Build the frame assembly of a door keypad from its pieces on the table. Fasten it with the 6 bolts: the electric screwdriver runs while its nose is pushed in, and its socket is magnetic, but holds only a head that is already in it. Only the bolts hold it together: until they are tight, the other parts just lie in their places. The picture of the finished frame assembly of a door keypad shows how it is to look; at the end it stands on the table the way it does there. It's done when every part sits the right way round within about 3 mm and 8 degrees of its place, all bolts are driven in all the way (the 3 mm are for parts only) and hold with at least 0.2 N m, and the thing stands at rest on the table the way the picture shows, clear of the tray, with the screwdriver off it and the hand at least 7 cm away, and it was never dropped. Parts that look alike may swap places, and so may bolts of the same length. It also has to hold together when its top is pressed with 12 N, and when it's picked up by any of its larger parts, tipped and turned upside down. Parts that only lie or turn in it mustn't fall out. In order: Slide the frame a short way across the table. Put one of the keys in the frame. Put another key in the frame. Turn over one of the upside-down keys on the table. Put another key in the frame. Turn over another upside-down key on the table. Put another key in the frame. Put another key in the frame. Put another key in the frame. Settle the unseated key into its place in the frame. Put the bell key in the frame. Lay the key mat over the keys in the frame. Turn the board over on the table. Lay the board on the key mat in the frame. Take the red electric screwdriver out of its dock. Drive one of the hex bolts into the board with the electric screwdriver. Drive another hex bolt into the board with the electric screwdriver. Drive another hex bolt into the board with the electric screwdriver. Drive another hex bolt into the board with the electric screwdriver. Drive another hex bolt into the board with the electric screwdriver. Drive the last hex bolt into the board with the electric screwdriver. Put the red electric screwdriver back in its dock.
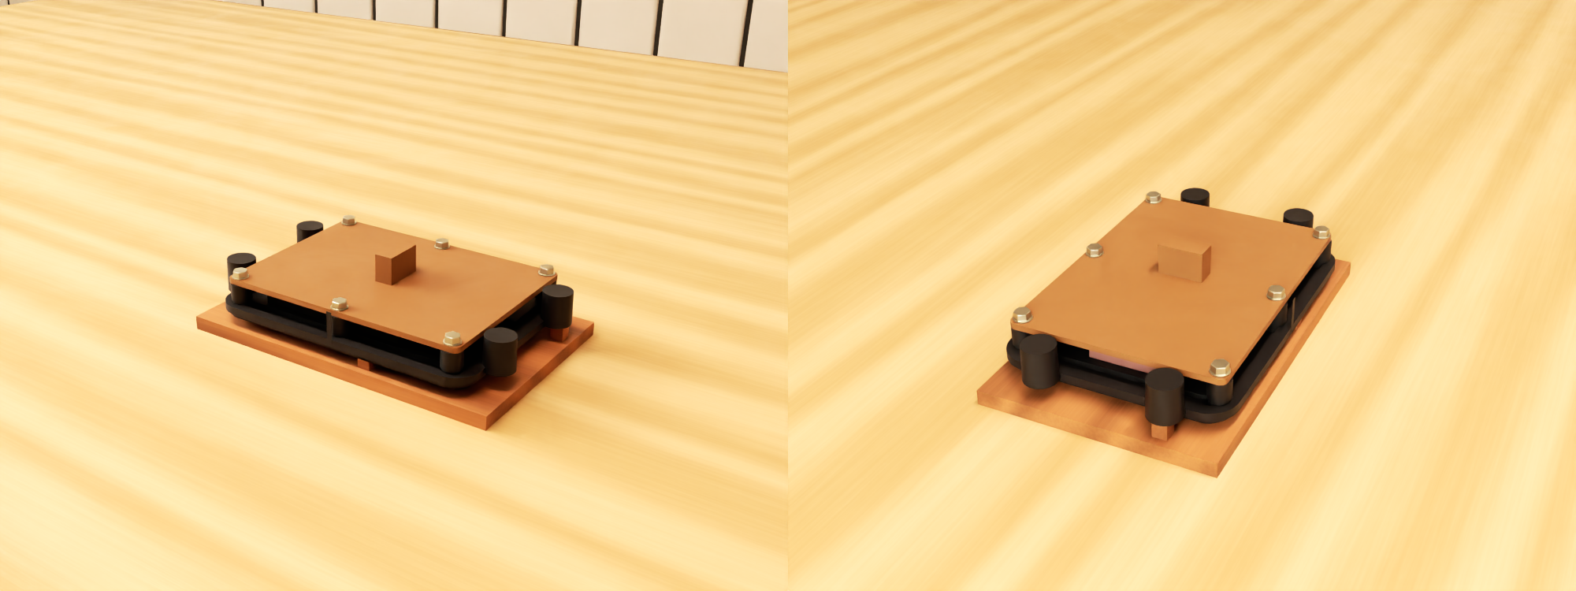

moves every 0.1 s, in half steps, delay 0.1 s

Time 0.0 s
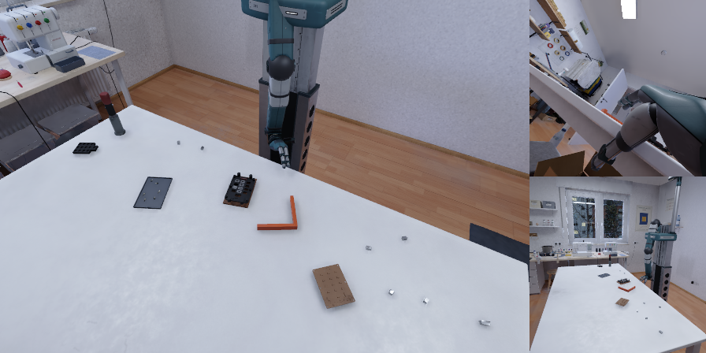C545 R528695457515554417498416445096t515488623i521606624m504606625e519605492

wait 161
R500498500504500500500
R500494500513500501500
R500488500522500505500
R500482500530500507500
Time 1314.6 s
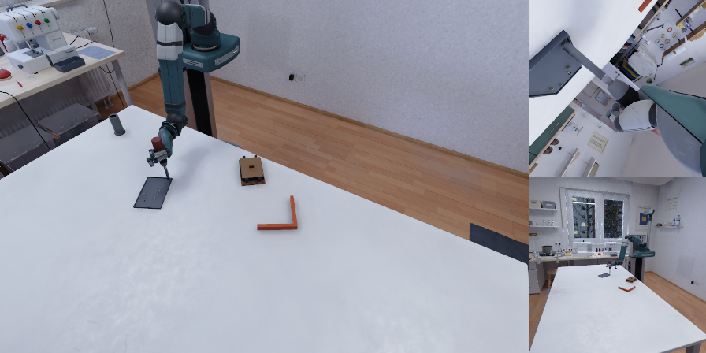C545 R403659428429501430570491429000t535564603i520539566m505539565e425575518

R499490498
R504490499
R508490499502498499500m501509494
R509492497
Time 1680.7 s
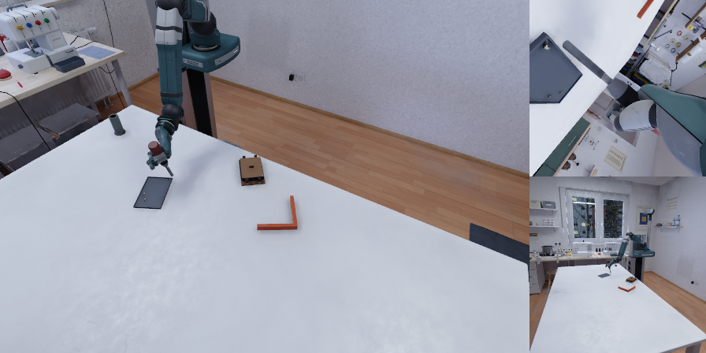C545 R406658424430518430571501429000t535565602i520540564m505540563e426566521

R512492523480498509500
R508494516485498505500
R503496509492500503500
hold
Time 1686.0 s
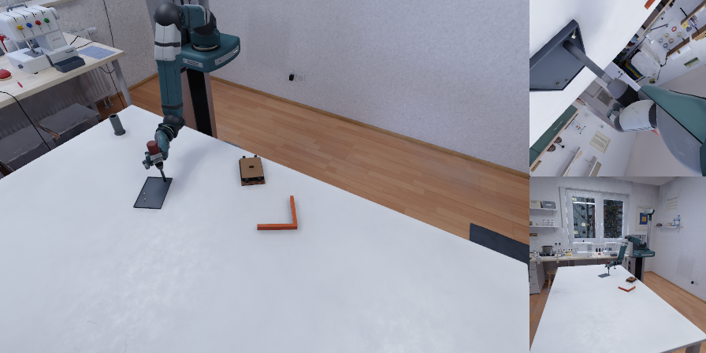C545 R400660426428502431569493428000t535565602i520540565m505540564e423576518

R492482494506502494500
R485496486512502487500
R476508481519504481500m500505496
R474514479523506475500
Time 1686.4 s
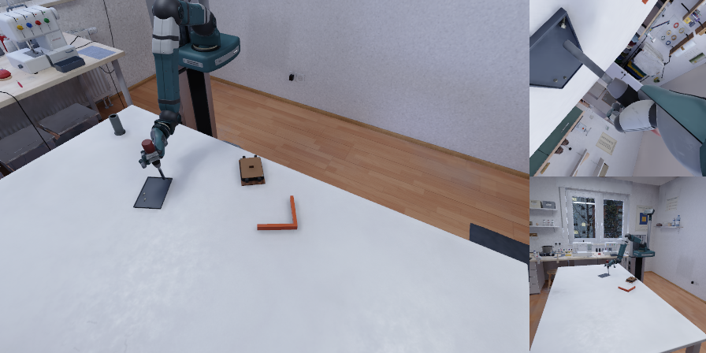C545 R397658424427511432567494426000t535565602i520540565m505540564e423572520

R474518481524508472500
R475520483525508474500
R476522485525510474500
R476524485524510472500
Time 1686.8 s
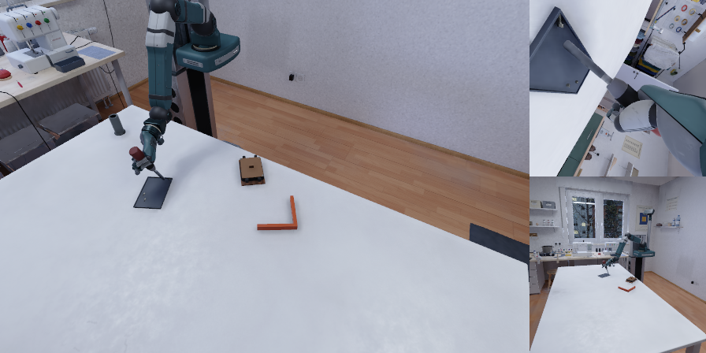C545 R391664420428536441562495422000t535565602i520540565m505540564e420569521

R477524489524512472500
R479524495525512474500
R480524498523512475500
R482526498523514475500
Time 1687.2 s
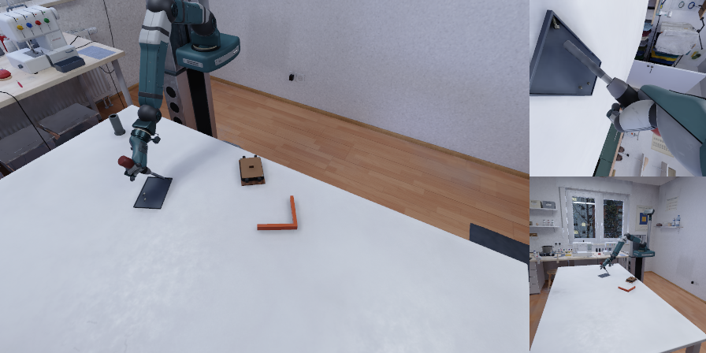C545 R385671419432559456554499416000t535565602i520540565m505540564e418570521

R483528500523514475500
R484530503523516475500
R487526505520514478500
R492522507517512483500
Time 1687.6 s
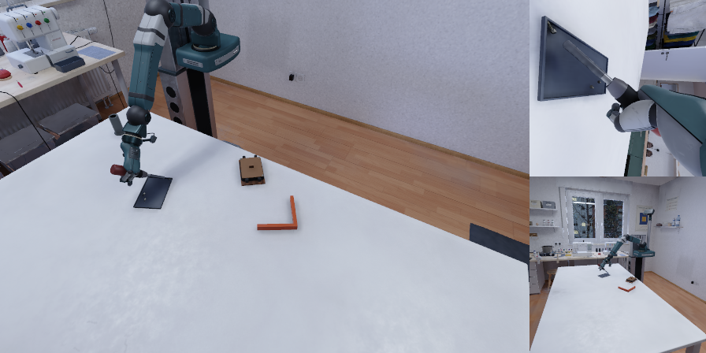C545 R381678420440576474544505410000t535565602i520540565m505540564e415574520

R498518507512508487500
R506518506507504491500
R510514505
R507506502501500497500
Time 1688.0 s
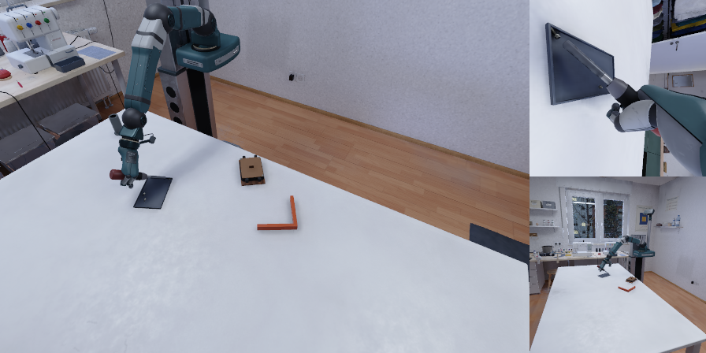C545 R381683422445582484540509409000t535565602i520540565m505540564e414578520

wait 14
Rm501505496
hold
hold
hold
hold
hold
hold
hold
Rm500505496
hold
hold
hold
hold
Rm500505496
hold
hold
hold
hold
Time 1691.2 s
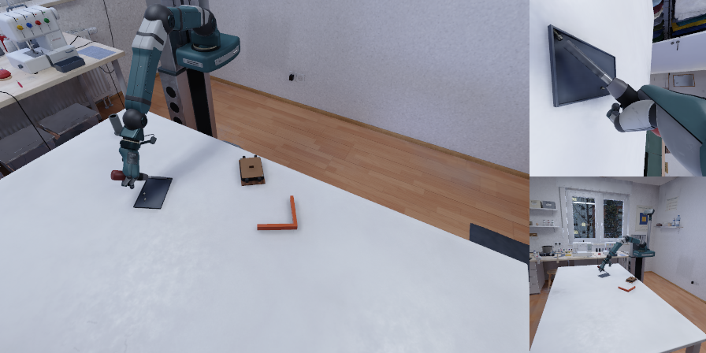C545 R381684422446582484540509409000t535565602i520540565m506540563e414578519

hold
Rm499505497
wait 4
Rm501504496
R506498498502498499500
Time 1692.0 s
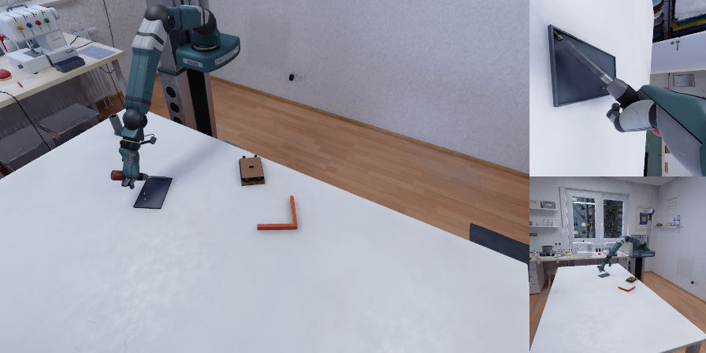C545 R381684422446582484540509409000t535565602i520540565m505540564e414578519

R510500492504496501500
R511502490504494501500
R510502492504494501500
R507500495504496501500
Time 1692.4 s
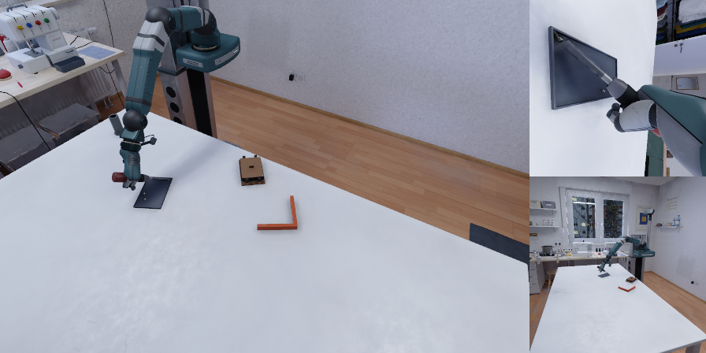C545 R383685421445582485543512410000t535565602i520540565m505540564e415580519

R506500500i502509493
R507500502
R507500502
R506502500
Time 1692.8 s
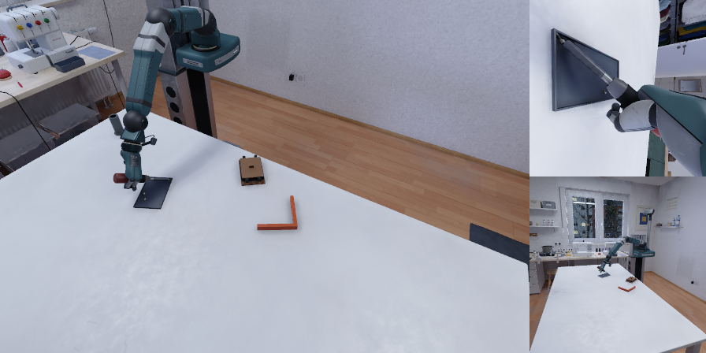C545 R383685421445582486544514411000t535565602i521540564m505540563e415580518

R504504501m500505497
R503502501i501509494
R503502503
R503500503
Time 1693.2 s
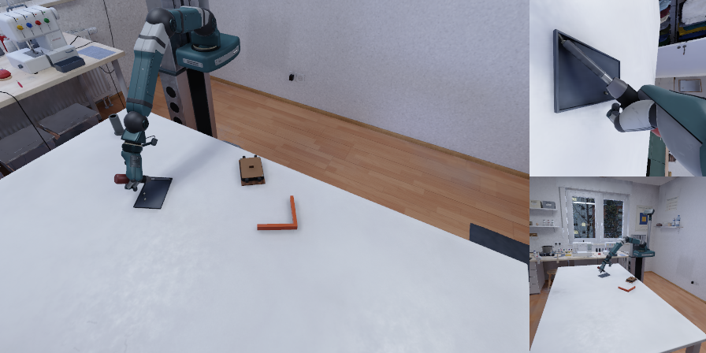C545 R384686421445582486544514411000t535565602i521540564m505540564e415581518

hold
R505500496503496501500
R509498490506490504500
R512498487506488506500
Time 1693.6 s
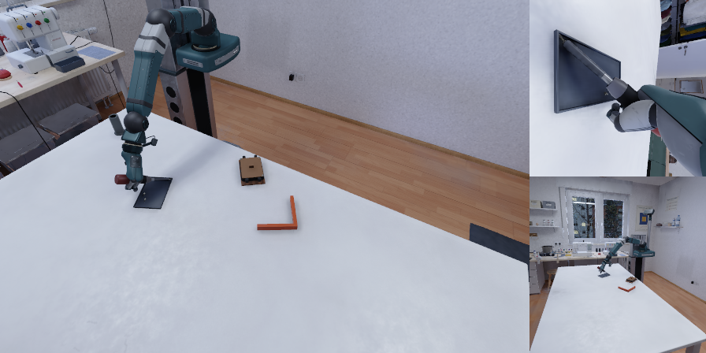C545 R384686420445582486545515412000t535565602i521540565m505540564e415581518

R514498487506488506500
R514498487506488506500i501509494
R514498487506486506500
R515498488506486506500
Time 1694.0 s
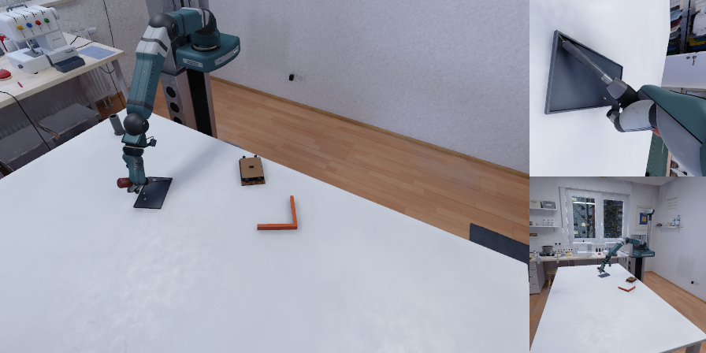C545 R386686417442580485552522417000t535565602i520540565m505540564e417584517

R516498490505486507500
R515498488505488507500
R515498488505488507500
R517498488505486507500
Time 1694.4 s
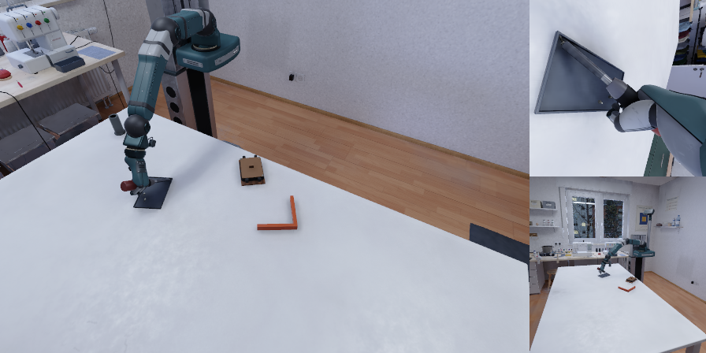C545 R389685414440578483558529424000t535565602i520540565m505540564e418587516

R517498488502486506500
R512498492501492504500
hold
R503498501
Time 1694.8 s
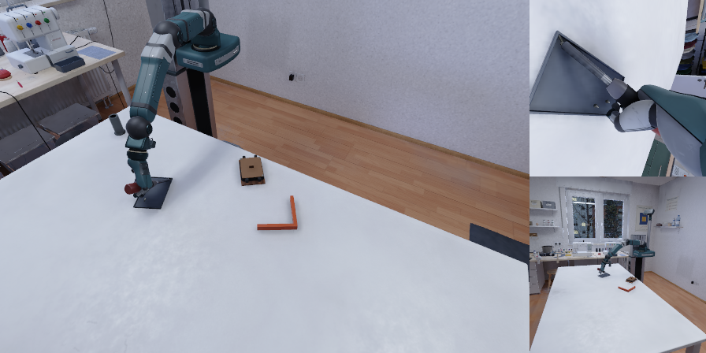C545 R392685411438576480563533429000t535565602i520540565m505540564e420590515

R503496501m501505496
R502494499
R502494499
R503494501
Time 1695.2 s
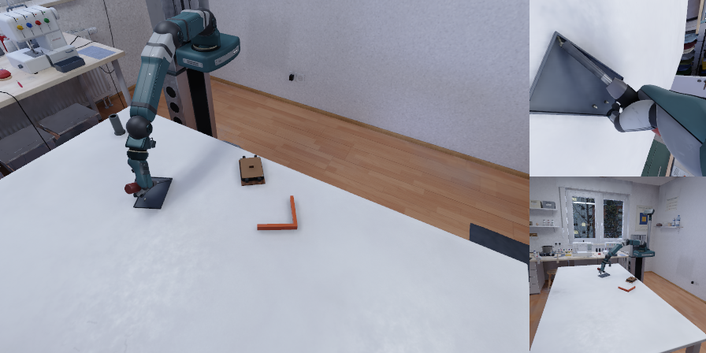C545 R392684411438576480563533429000t535565602i520540565m506540564e420590515

R501496502500500500500
R501496502
R499496498
R499494496m500505496
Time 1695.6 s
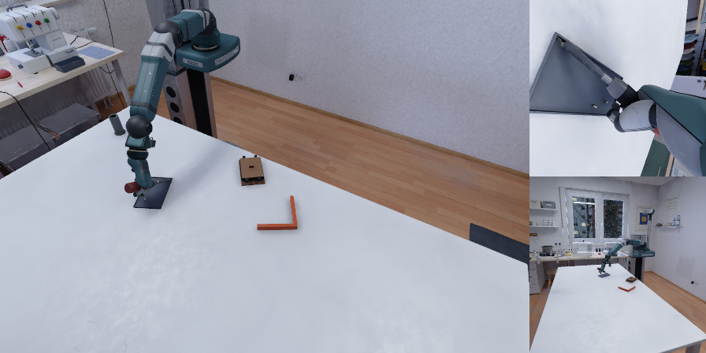C545 R392684411438576480563533430000t535565602i520540565m506540564e420589515

R498492494
R498492494
R498490494
R501482497496500499500
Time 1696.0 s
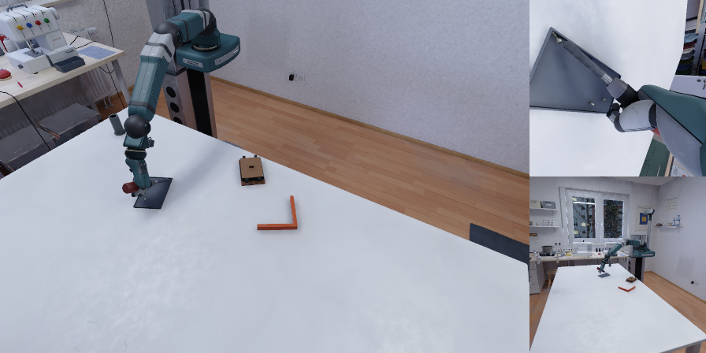C545 R391682410438576480563533429000t535565602i520540565m506540564e420590515

R506474500492498501500
R512470504485494505500
R517468507477492508500m499505496
R521466512472492510500
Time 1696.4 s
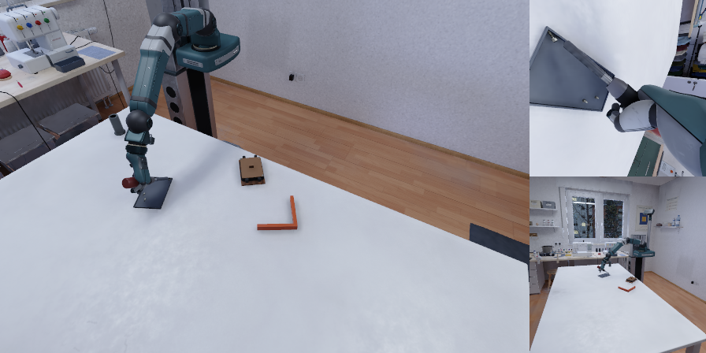C545 R392677410436571472563529428000t535565602i520540565m506540564e420584516

R524464515470492511500
R526464519470490512500
R524466519469490513500
R522468522469492513500
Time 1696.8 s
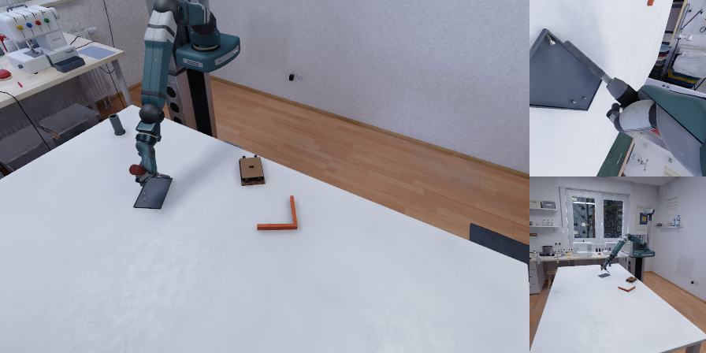C545 R397669413432556453566518427000t535565602i520540565m505540564e423572520

R522470526469492513500m501505496
R523472528469494513500
R523474528469494513500
R521476531469494513500
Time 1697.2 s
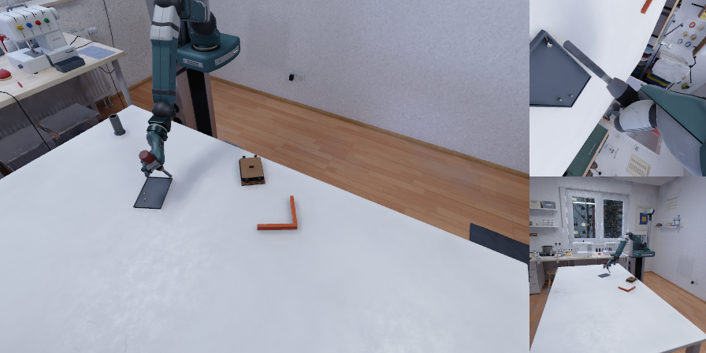C545 R402662418431536438569507428000t535565602i520540565m506540563e425566522

R520478533469496513500
R519480531470496512500
R519484529472496512500
R513490525476498510500
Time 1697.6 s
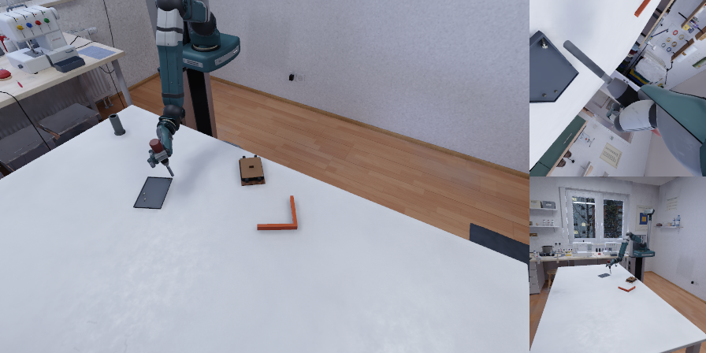C545 R406656424431514429571497430000t535565602i520540564m506540563e427566521

R508494518482498508500i500509494
R504496511489500504500
hold
R500498500500500500500
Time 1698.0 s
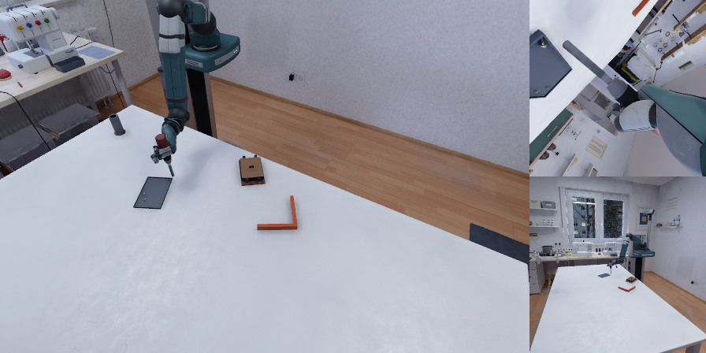C545 R408655428431502428572493431000t535565602i520540564m506540563e427570520

hold
Ri502509494
hold
hold
hold
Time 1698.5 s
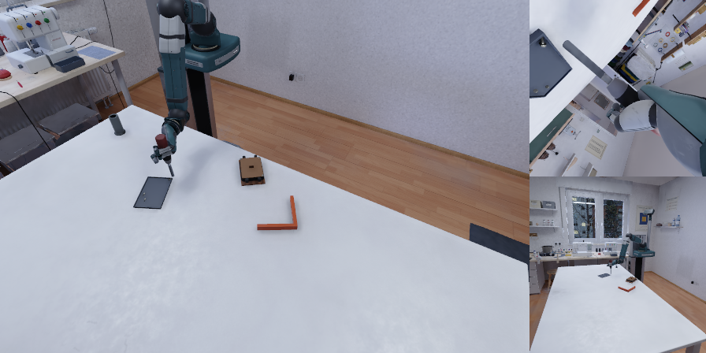C545 R408655428431502428572493431000t535565602i520540564m506540563e427570520

Rm500505497
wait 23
Rm500505496
hold
hold
hold
hold
hold
hold
hold
hold
hold
hold
hold
hold
hold
hold
hold
Rm500505497
hold
hold
hold
hold
hold
hold
hold
hold
hold
hold
hold
Ri502509495
hold
hold
Ri501509494
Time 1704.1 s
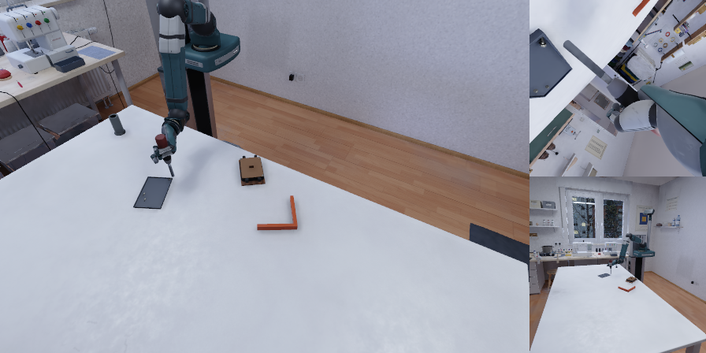C545 R408655428431502428572493431000t535565602i521540565m505540564e427570520

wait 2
Rm501505496
hold
R496500499
R485504494500502500500m500505496
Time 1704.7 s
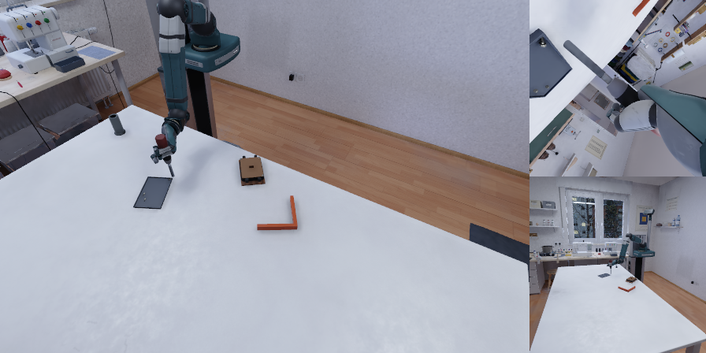C545 R408655428431502428572493431000t535565602i521540565m506540564e427570520

R475508488500504500500
R470512487500504500500
R473512490500504500500
R483516495
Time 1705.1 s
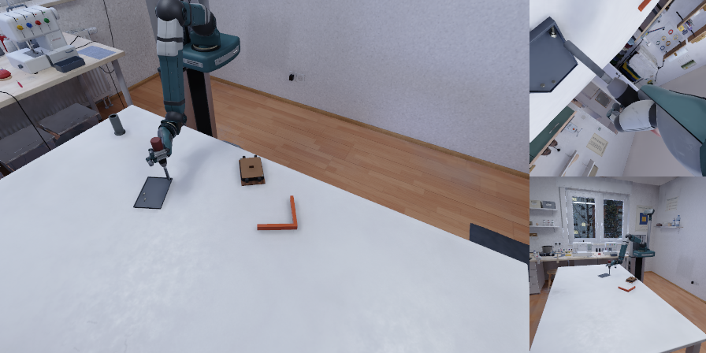C545 R403657426429501429570493429000t535565602i521540565m506540564e425573519

R496520499i500509494
R500518500
R501514502
R499514503m500505496
